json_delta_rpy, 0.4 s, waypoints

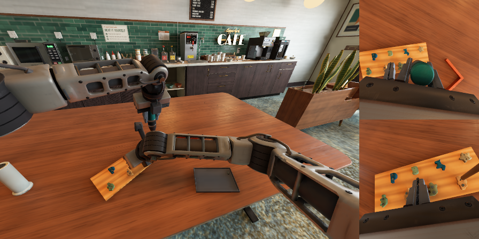R 503 93 49, 53 44 -73, 63 -78 -2, 2. L 570 17 184, 39 14 -91, 34 -94 0, 32. Base. Head -10 31. Camera 129 -16 429, 85 -15 -51, -18 -98 0

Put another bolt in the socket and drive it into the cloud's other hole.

{"right": {"position": {"x": 7.0, "y": 10.2, "z": -23.9}, "rotation": {"roll": 0.2, "pitch": -2.2, "yaw": 1.1}, "grip": 0.04}, "left": {"position": {"x": -0.3, "y": -0.1, "z": 1.1}, "grip": 0.20}, "base": {"forward": 0.1, "left": 0.1, "turn_left": 0.0}}
